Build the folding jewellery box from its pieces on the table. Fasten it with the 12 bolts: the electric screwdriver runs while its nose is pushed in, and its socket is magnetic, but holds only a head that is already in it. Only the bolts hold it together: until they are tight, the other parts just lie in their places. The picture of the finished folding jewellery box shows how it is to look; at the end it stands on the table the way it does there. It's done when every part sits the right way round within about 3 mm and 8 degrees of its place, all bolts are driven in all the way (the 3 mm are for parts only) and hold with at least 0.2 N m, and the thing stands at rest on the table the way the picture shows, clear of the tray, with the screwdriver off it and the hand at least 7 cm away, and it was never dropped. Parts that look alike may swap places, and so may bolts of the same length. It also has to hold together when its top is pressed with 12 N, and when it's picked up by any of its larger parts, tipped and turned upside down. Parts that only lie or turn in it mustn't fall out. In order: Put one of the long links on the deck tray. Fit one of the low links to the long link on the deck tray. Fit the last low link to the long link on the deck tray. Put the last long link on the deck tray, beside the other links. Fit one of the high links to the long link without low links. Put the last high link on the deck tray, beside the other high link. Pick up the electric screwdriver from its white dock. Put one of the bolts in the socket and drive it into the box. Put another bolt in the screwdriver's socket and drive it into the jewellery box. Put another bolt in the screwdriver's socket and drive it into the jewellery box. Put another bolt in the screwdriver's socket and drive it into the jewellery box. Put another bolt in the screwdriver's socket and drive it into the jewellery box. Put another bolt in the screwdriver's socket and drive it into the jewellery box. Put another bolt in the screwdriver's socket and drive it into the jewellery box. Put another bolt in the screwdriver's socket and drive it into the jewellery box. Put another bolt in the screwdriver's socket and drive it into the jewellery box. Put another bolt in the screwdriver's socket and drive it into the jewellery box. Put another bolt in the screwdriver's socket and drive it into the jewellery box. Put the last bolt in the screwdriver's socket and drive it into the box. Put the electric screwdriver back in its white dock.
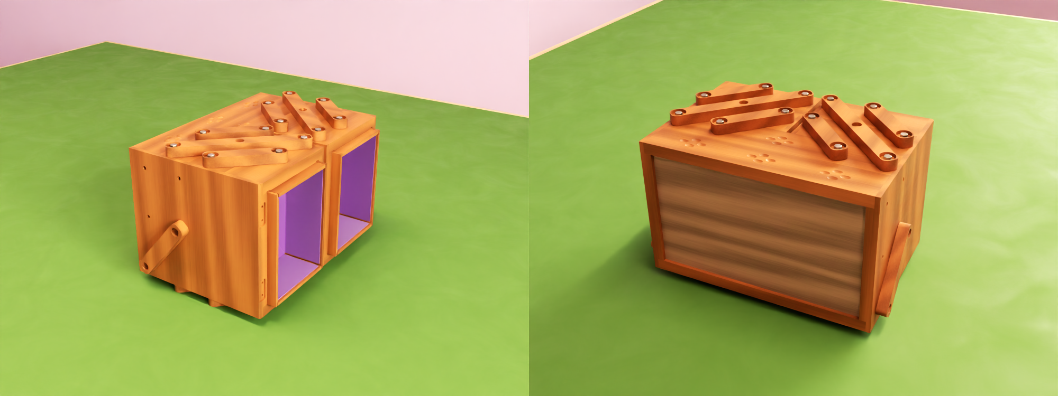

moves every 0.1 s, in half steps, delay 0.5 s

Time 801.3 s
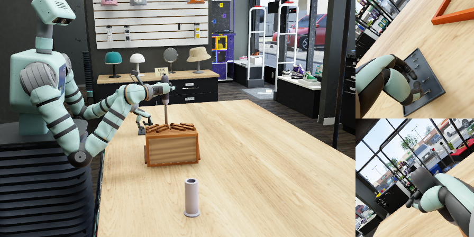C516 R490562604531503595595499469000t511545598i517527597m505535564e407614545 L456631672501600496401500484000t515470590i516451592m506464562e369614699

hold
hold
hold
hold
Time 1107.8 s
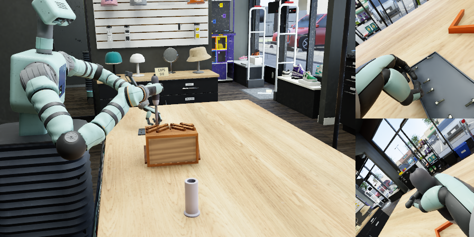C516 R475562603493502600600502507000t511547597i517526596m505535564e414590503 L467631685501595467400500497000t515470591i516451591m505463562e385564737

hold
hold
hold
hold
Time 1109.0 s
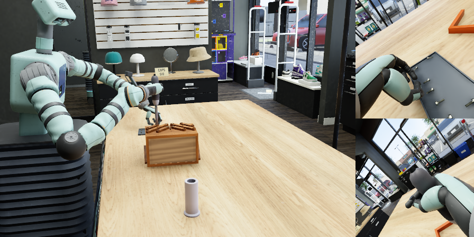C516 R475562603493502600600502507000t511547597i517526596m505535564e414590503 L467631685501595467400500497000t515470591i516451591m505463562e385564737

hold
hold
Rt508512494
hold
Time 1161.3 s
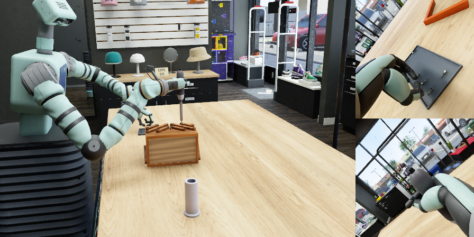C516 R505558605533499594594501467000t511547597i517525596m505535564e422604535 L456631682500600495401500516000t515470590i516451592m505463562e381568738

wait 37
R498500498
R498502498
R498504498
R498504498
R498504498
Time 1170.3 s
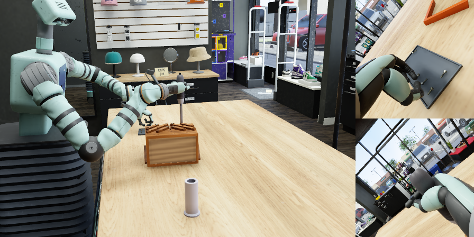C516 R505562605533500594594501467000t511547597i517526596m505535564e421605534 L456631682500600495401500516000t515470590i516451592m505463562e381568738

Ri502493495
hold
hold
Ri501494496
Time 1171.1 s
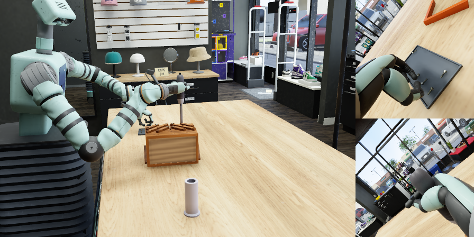C516 R505562605533500594594501467000t511547597i518525596m505535564e421605534 L456631682500600495401500516000t515470590i516451592m505463562e381568738

hold
hold
hold
hold
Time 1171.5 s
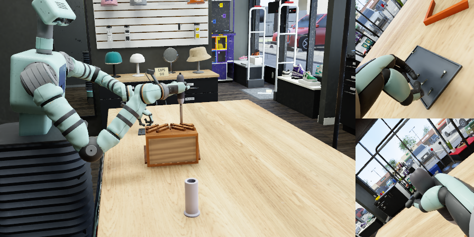C516 R505562605533500595595501467000t511547597i517526596m505535564e417610548 L456631682500600495401500516000t515470590i516451592m505463562e381568738

hold
Ri502493495
hold
hold
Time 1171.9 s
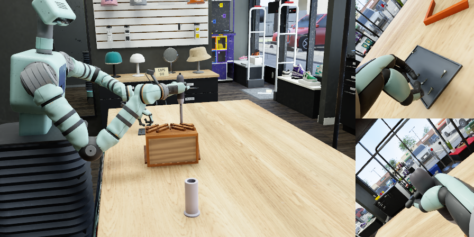C516 R505562605533500594594501467000t511547597i517526596m505535564e416610549 L456631682500600495401500516000t515470590i516451592m505463562e381568738

Ri501494496
hold
hold
Ri501493495
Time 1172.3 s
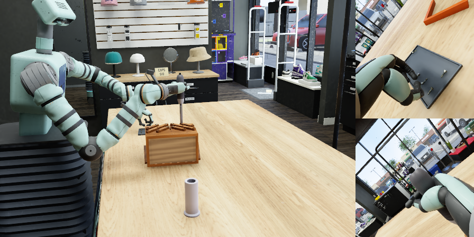C516 R505562605533500594594501467000t511547597i517525596m505535564e416610549 L456631683500600495401500516000t515470590i516451592m505463562e381568738

hold
hold
hold
hold
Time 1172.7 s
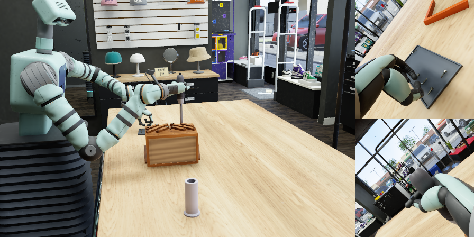C516 R505562605533500594594501467000t511547597i517526596m505535564e416610549 L456631683500600495401500516000t515470590i516451592m505463562e381568738

hold
hold
hold
hold
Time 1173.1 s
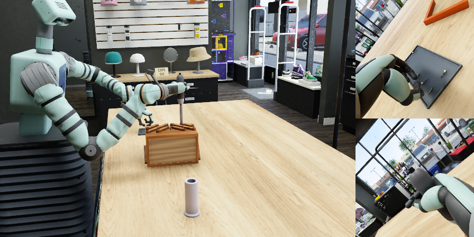C516 R505562605533500594594501467000t511547597i517526596m505535564e416610549 L456631682500600495401500516000t515470590i516451592m505463562e381568738

hold
hold
hold
hold
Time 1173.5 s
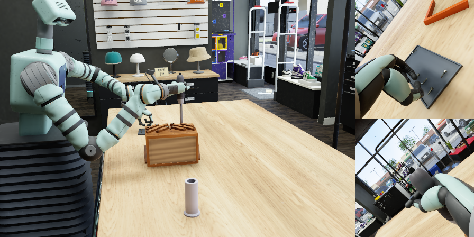C516 R505562605533500594594501467000t511547597i517526596m505535564e416610549 L456631683500600495401500516000t515470590i516451592m505463562e381568738

hold
hold
hold
hold
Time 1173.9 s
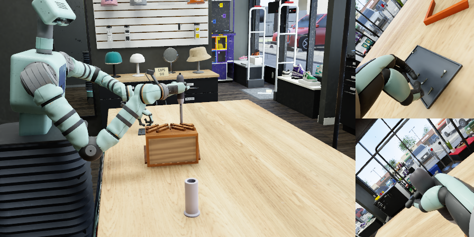C516 R505562605533500594594501467000t511547597i517526596m505535564e416610549 L456631683500600495401500516000t515470590i516451592m505463562e381568738

hold
Ri502493495
hold
hold
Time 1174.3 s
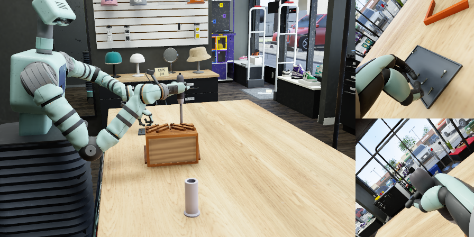C516 R505562605533500594594501467000t511547597i517526596m505535564e416610549 L456631683500600495401500516000t515470590i516451592m505463562e381568738

Ri501494496
hold
hold
Ri502493495
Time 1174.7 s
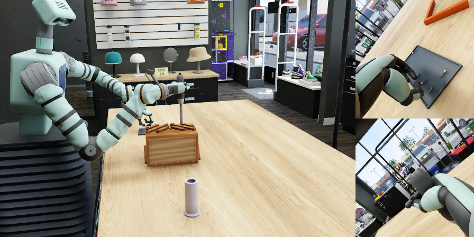C516 R505562605533500594594501467000t511547597i517525596m505535564e416610549 L456631683500600495401500516000t515470590i516451592m505463562e381568738

hold
hold
Ri501494496
hold
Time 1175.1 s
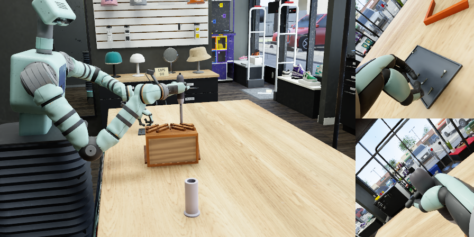C516 R505562605533500594594501467000t511547597i517526596m505535564e416610549 L456631683500600495401500516000t515470590i516451592m505463562e381568738

hold
Ri502493495
hold
hold
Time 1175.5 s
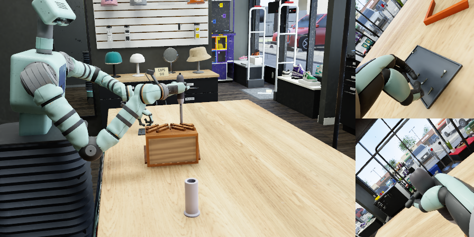C516 R505562605533500594594501467000t511547597i518525596m505535564e416610549 L456631683500600495401500516000t515470590i516451592m505463562e381568738

Ri501494496
hold
hold
Ri502493495
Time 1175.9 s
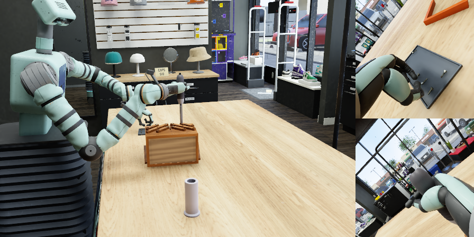C516 R505562605533500594594501467000t511547597i517526596m505535564e416610549 L456631683500600495401500516000t515470590i516451592m505463562e381568738

hold
hold
Ri501494496
hold
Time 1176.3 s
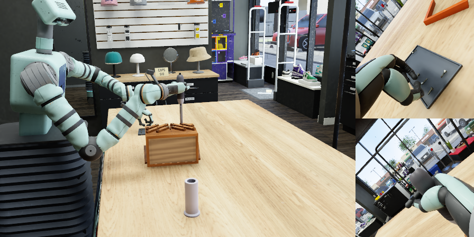C516 R505562605533500594594501467000t511547597i517526596m505535564e416610549 L456631683500600495401500516000t515470590i516451592m505463562e381568738

hold
Ri502493495
hold
hold
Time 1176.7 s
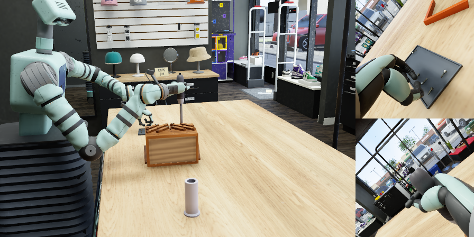C516 R505562605533500594594501467000t511547597i518525596m505535564e416610549 L456631683500600495401500516000t515470590i516451592m505463562e381568738

Ri501494496
hold
hold
Ri501493495
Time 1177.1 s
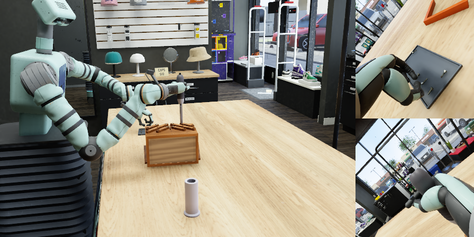C516 R505562605533500594594501467000t511547597i517526596m505535564e416610549 L456631683500600495401500516000t515470590i516451592m505463562e381568738

hold
hold
hold
hold
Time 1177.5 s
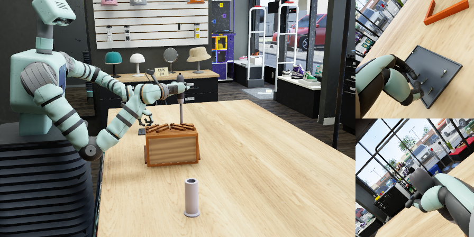C516 R505562605533500594594501467000t511547597i517526596m505535564e416610549 L456631683500600495401500516000t515470590i516451592m505463562e381568738

hold
hold
hold
hold
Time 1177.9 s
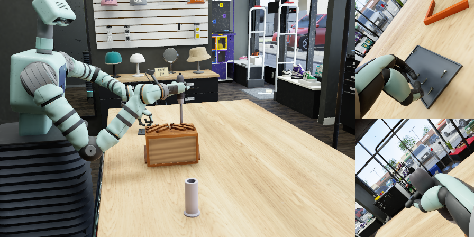C516 R505562605533500594594501467000t511547597i517526596m505535564e416610549 L456631683500600495401500516000t515470590i516451592m505463562e381568738

hold
hold
hold
hold
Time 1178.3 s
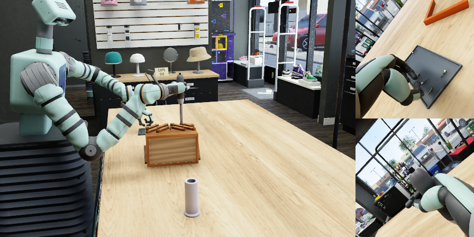C516 R505562605533500594594501467000t511547597i517526596m505535564e416610549 L456631683500600495401500516000t515470590i516451592m505463562e381568738

hold
hold
hold
hold
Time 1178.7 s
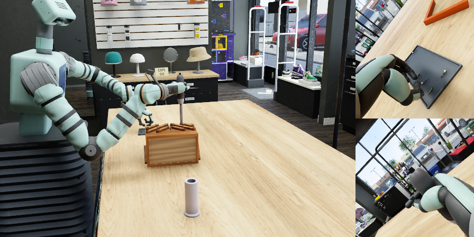C516 R505562605533500594594501467000t511547597i517526596m505535564e416610549 L456631682500600495401500516000t515470590i516451592m505463562e381568738

hold
hold
hold
hold
